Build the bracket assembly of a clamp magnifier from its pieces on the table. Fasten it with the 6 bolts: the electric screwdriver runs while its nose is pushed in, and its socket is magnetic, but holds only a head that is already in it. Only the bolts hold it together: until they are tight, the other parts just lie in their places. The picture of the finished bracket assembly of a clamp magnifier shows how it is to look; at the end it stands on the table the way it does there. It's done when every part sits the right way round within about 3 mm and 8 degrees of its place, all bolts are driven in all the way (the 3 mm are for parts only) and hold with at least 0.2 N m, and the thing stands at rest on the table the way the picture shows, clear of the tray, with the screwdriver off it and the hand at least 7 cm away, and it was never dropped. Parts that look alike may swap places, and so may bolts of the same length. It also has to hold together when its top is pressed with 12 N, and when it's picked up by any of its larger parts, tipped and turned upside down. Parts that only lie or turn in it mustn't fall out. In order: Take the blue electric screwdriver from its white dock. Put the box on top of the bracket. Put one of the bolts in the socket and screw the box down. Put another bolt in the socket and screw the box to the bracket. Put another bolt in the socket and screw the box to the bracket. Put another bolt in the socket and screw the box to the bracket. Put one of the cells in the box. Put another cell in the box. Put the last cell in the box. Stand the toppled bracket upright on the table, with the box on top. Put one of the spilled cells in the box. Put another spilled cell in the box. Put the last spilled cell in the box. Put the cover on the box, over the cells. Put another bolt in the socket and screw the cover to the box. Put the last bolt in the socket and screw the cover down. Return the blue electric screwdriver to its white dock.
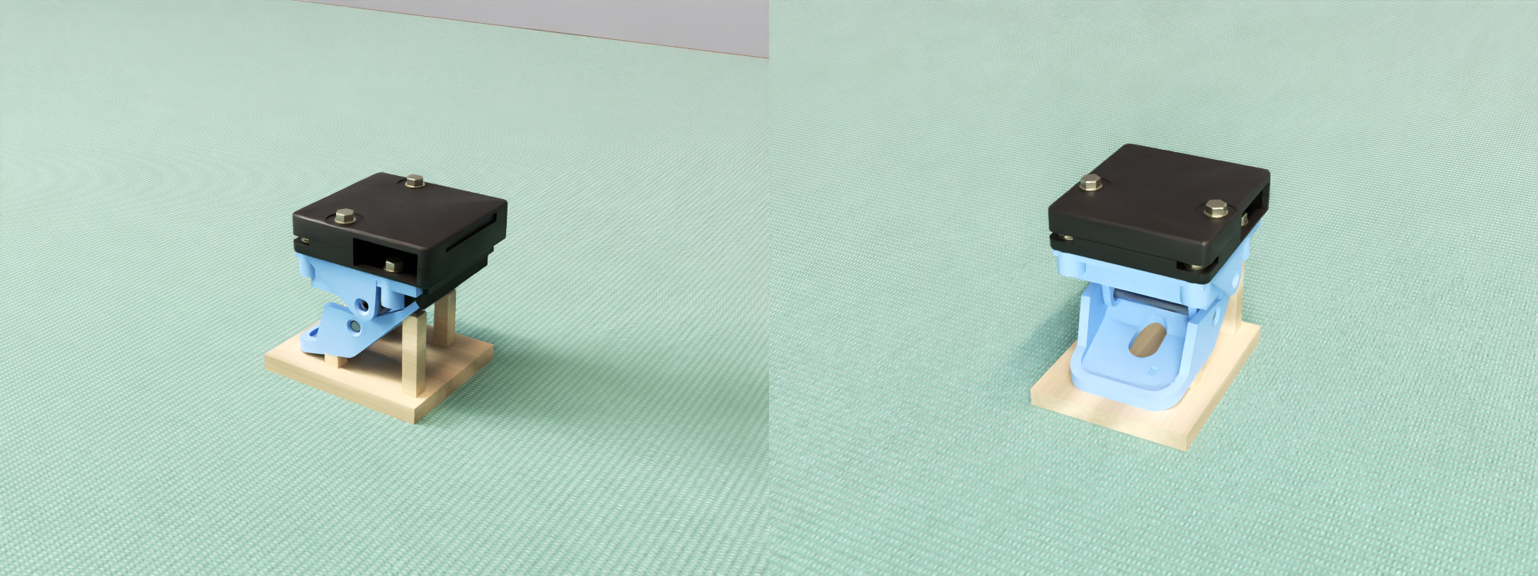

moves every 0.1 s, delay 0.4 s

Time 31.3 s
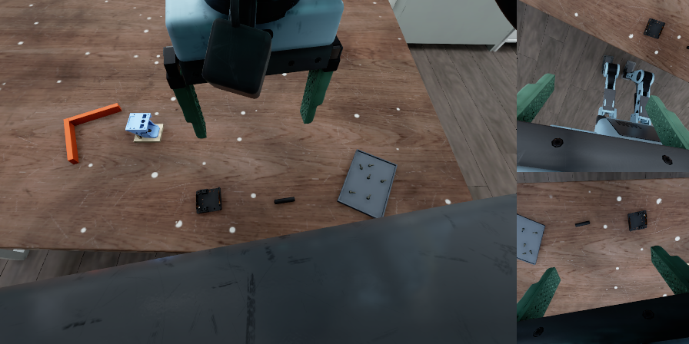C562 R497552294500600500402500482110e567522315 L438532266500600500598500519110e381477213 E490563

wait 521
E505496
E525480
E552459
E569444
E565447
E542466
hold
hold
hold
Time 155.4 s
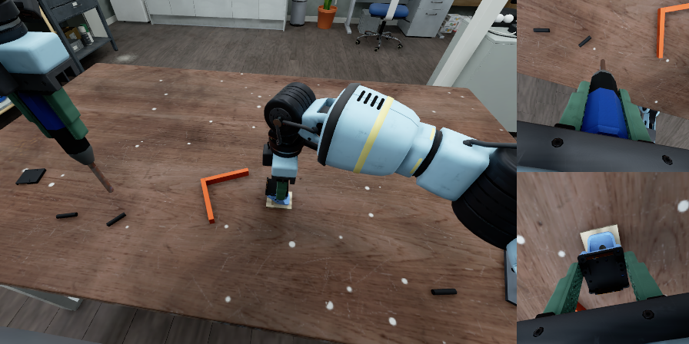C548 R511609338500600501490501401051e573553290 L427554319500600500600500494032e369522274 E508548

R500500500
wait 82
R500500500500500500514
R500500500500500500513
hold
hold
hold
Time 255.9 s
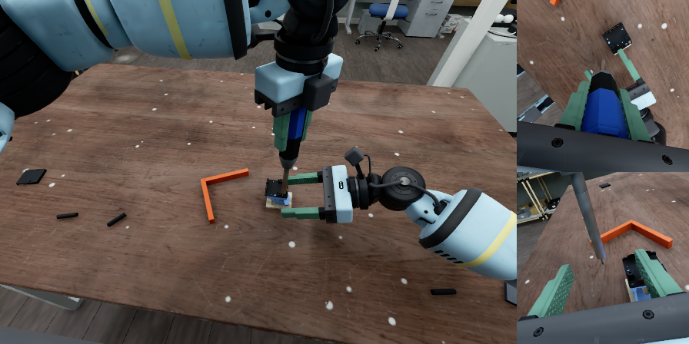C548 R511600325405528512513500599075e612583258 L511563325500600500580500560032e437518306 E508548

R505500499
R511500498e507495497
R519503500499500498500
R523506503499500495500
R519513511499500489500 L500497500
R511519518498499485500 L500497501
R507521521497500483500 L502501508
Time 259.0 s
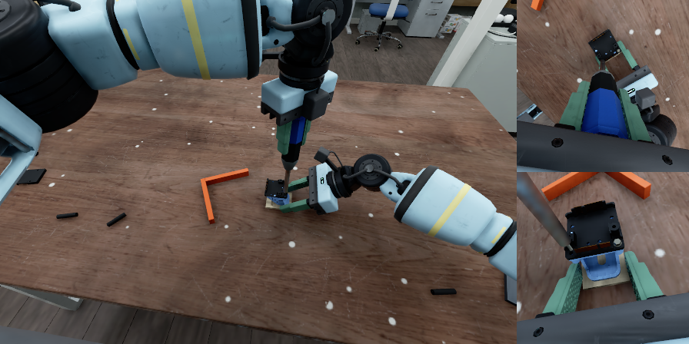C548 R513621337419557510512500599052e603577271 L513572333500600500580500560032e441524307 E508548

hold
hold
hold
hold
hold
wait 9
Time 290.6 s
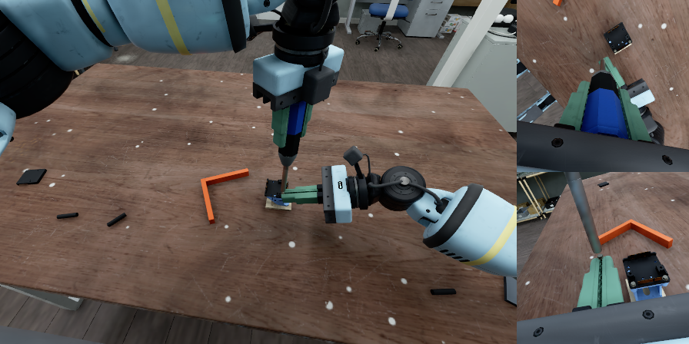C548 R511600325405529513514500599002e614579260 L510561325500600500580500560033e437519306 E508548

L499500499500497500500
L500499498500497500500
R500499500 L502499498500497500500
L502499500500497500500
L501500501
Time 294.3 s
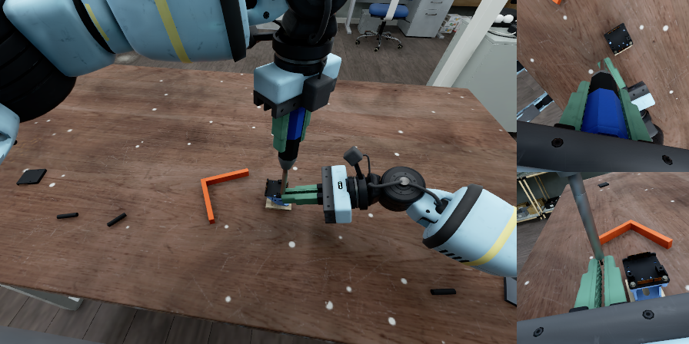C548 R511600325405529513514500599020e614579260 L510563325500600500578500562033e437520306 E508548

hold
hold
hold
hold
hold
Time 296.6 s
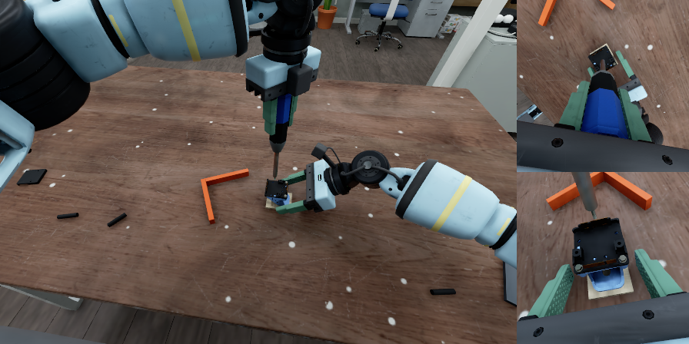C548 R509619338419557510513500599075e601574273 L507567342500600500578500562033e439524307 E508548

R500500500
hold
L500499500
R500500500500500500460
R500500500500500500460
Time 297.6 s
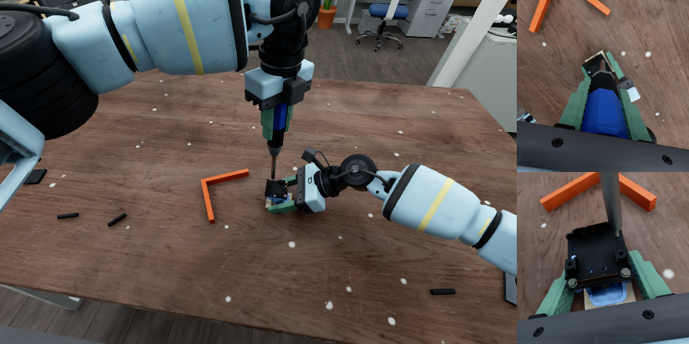C548 R506621338419557511513500599052e599575274 L506573344500600500578500562033e439527308 E508548

hold
hold
hold
hold
hold
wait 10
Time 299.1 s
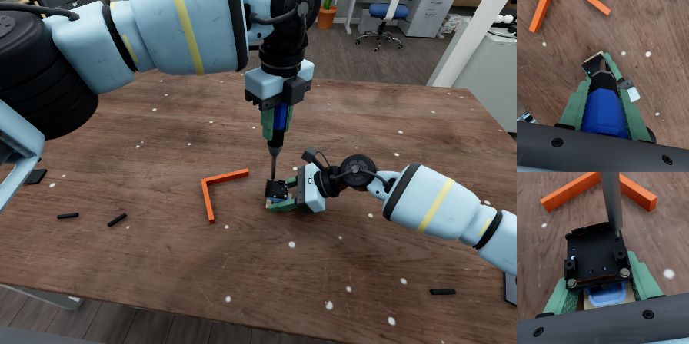C548 R506621338419557511513500599052e599575274 L506573344500600500578500562033e439527308 E508548

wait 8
L500499499
L501501499
L501502499
hold
L500500500
L500501500
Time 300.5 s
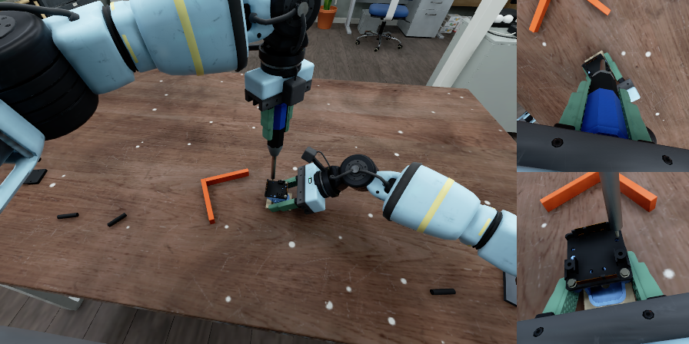C548 R506621338419557511513500599052e599575274 L507573344500600500578500563033e439527308 E508548

L500502500
L500502500
L500501500
hold
hold
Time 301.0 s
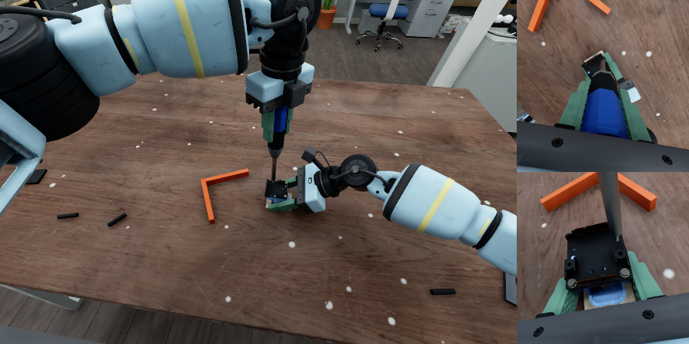C548 R506621338419557511513500599052e599575274 L507574344500600500578500562033e439528308 E508548

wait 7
L500501500
L500504500
L500505500
L500506500
hold
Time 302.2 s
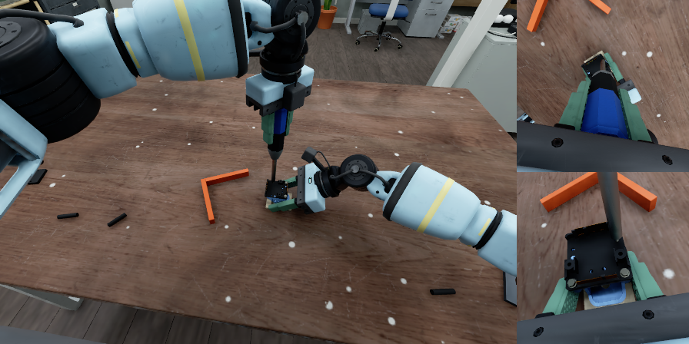C548 R506621338419557511513500599052e599575274 L507575344500600500578500562033e439528308 E508548

L500505500
hold
L500505500
hold
L500505500
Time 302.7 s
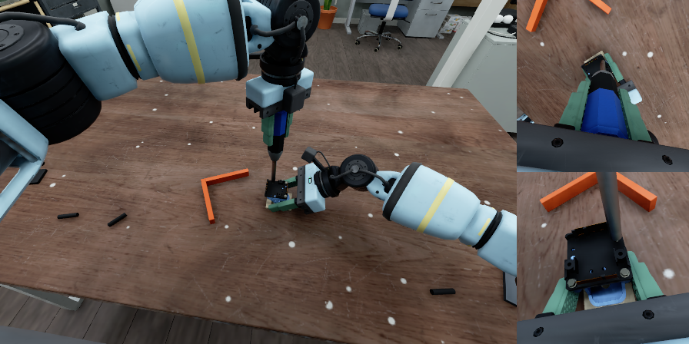C548 R506621338419557511513500599052e599575274 L507576344500600500578500562033e439529308 E508548

L500506500
hold
hold
hold
hold
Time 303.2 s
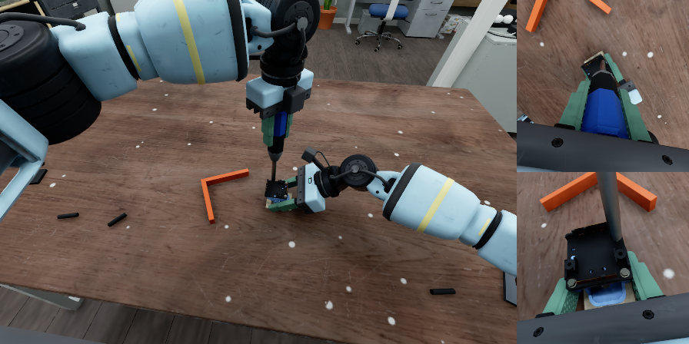C548 R506621338419557511513500599052e599575274 L507576344500600500578500562033e439529308 E508548

hold
L500506500
hold
hold
hold
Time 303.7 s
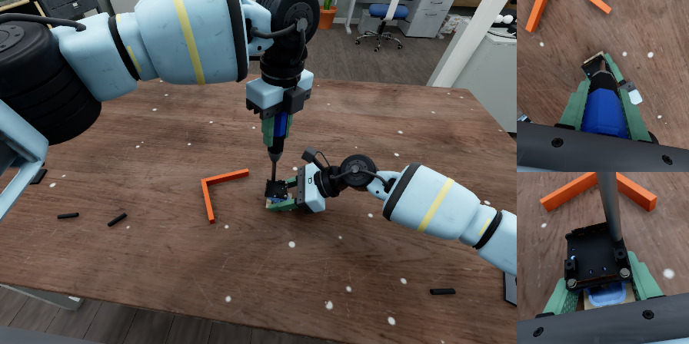C548 R506621338419557511513500599052e599575274 L507576344500600500578500563033e439529308 E508548

hold
hold
hold
L500506500
hold
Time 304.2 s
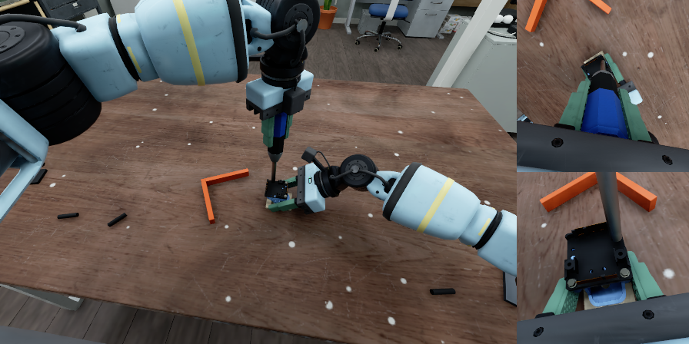C548 R506621338419557511513500599052e599575274 L507577343500600500578500563033e439529308 E508548

hold
hold
hold
hold
hold
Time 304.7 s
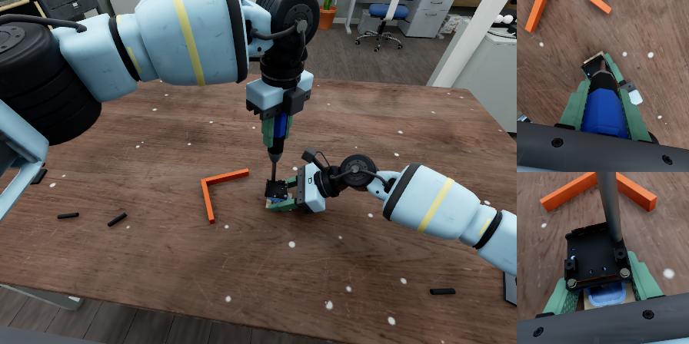C548 R506621338419557511513500599052e599575274 L507577343500600500578500563033e439529308 E508548

L500506501
hold
hold
hold
hold
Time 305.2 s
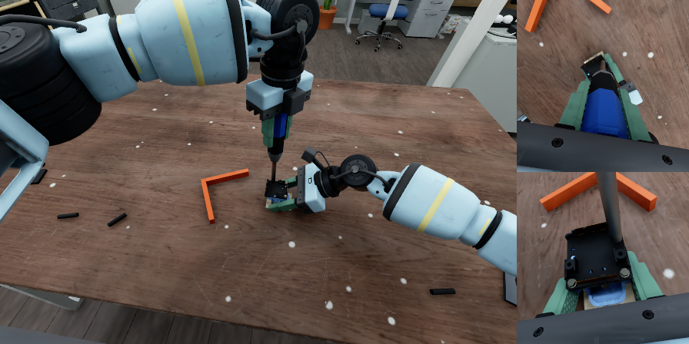C548 R506621338419557511513500599052e599575274 L507577344500600500578500563033e439529308 E508548

hold
L500506500
hold
hold
hold
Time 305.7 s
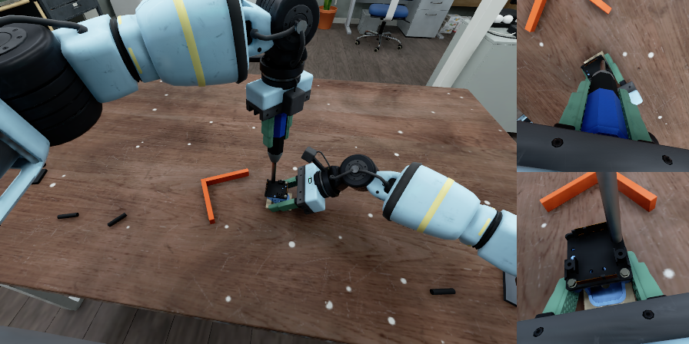C548 R506621338419557511513500599052e599575274 L507577344500600500578500563033e439529308 E508548

hold
hold
hold
L500506500
hold
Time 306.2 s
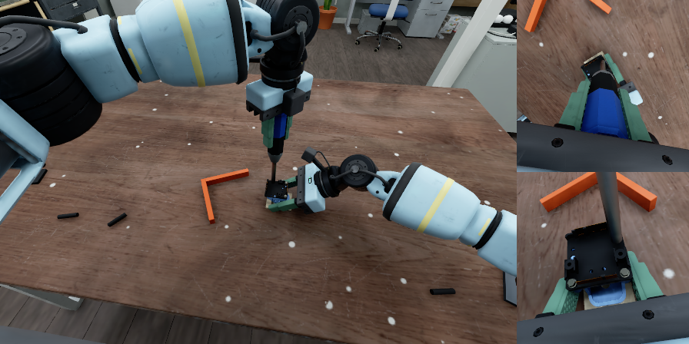C548 R506621338419557511513500599052e599575274 L507577344500600500578500563033e439529308 E508548

hold
hold
hold
hold
hold
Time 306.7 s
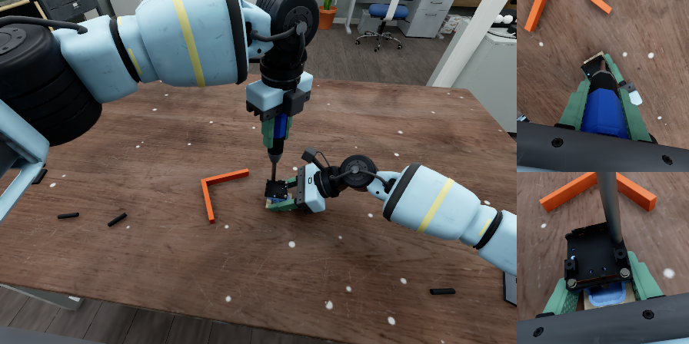C548 R506621338419557511514500599052e599575274 L507577344500600500578500563033e439529308 E508548

Le501526503
Re501498501
hold
hold
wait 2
L499505501
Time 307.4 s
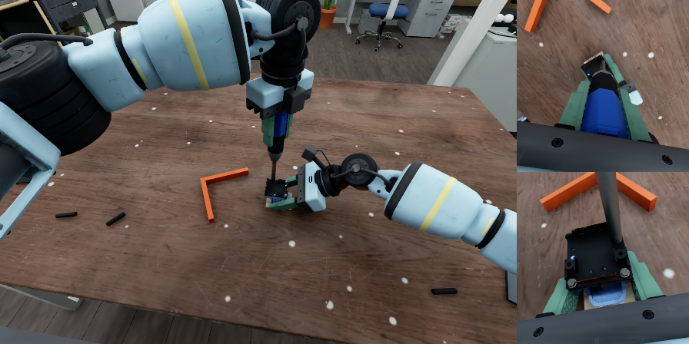C548 R506621338419557511513500599052e599574274 L507577343499600500578500562033e439534309 E508548

L499503500
L499499500
L499496500
L500493500
L500487500
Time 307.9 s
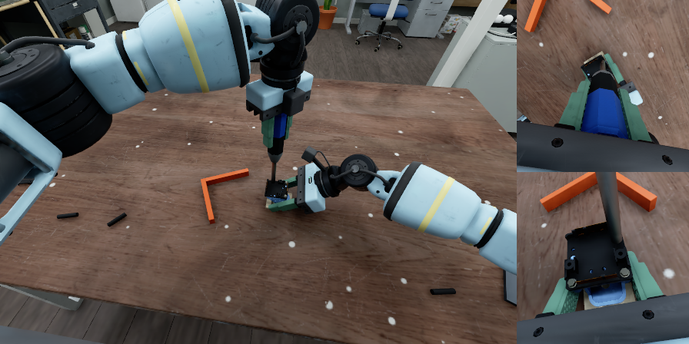C548 R506621338419557511513500599052e599574274 L507577344500600500578500562033e439534309 E508548

L500479499
R500500500 L501477499
R500499500 L501483500
R500500500 L500489501
L499494501
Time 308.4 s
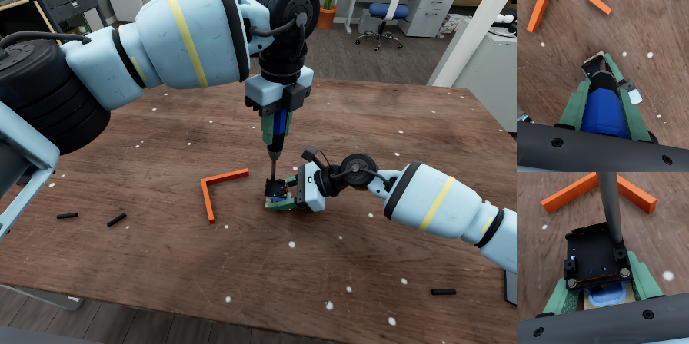C548 R506621338419557511513500599052e600574274 L506573343500600500578500563033e439531308 E508548

hold
hold
hold
hold
hold
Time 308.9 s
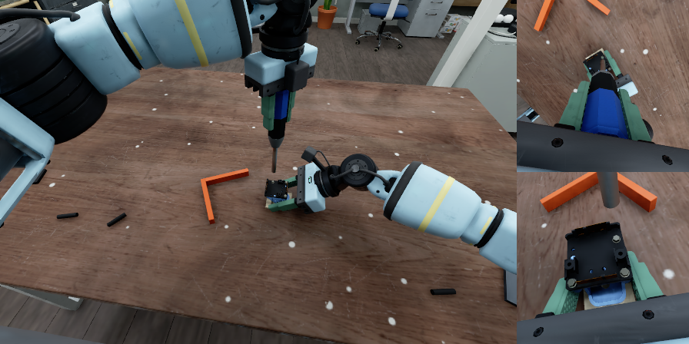C548 R506621338419557511513500599052e600574274 L507566343500600500578500562033e440528308 E508548

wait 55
R500500500500500500518
hold
hold
hold
R502498499
R507495499
R514489499
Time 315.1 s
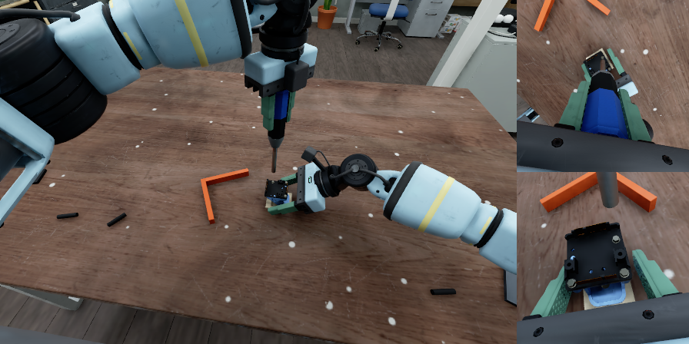C548 R506621338419557511513500599070e599574274 L507566344500600500578500562033e440528308 E508548

R523483497
R529477495
R530475495
R530473495500499499500
R531472493500497497500
R535477488499494494460
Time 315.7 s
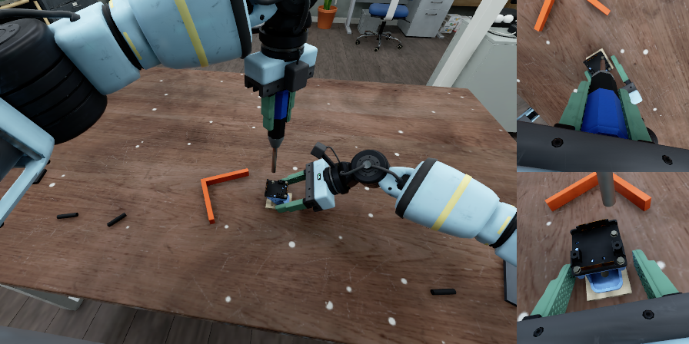C548 R514615337419557511513500599070e607570271 L507566344500600500578500562033e440528308 E508548

R543491483499490490460
R549503480499488487460
R551507479500488487460e516484487
R551507479500487487469
R550507480501487486500
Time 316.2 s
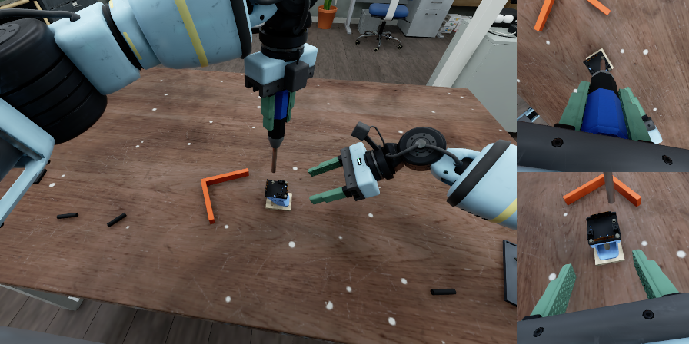C548 R532602333422563506507499600061e618561265 L507566344500600500578500562033e440528308 E508548

R550509481501487486500
R550509481502487486500
R550509481503488487500
R550508481503488487500
R550507481504487487500e512489481
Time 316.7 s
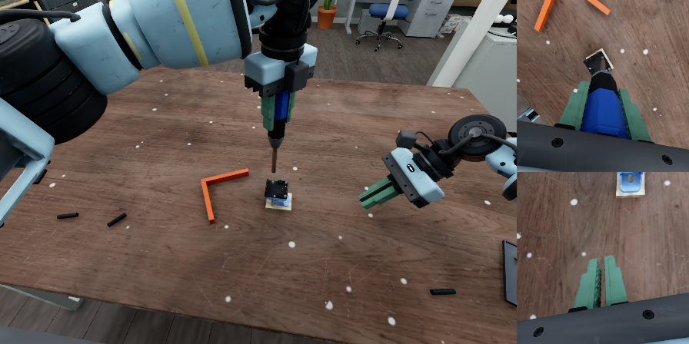C548 R560605322441580491484499599007e626554257 L507567344500600500578500562033e440529308 E508548

R550506481505487487500
R550506482505488488500
R550508483505488488500
R550507484506487488500 L501496498
R551506483507487488500 L501491493
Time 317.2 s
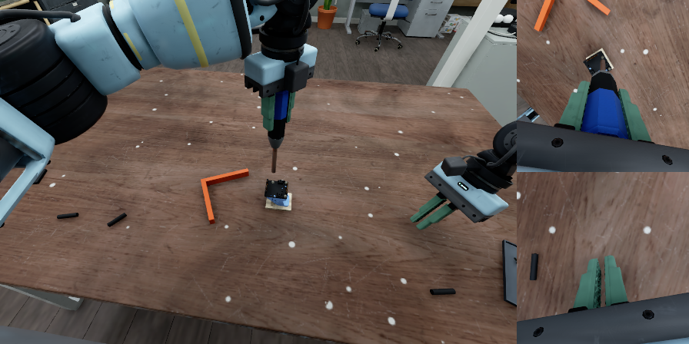C548 R587610312465592486461499592007e633550246 L507567344500600500578500562033e440529308 E508548

R552505482508488489500 L502485486e496486498
R550504483508488489500 L504477478
R548504484508488490500 L506471471e496474494
R545507484508489491500 L506471469499500500500e497473493
R537505487507491493500 L506472472e498472492
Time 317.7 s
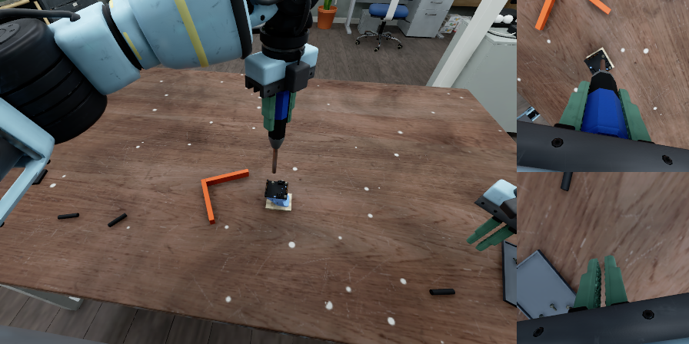C548 R615614302489599492440500580007e639547231 L507565342500600500578500563033e440526307 E508548

R520507493504495496500 L505477479e499475492
R507510497501498498500 L502488488
L501494495
hold
hold
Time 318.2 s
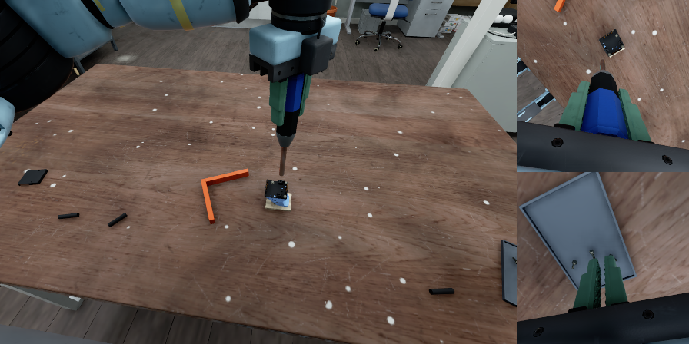C548 R638617295505600505426500567007e642546217 L510552327500600500578500562033e438513305 E508548

hold
hold
hold
hold
hold
hold
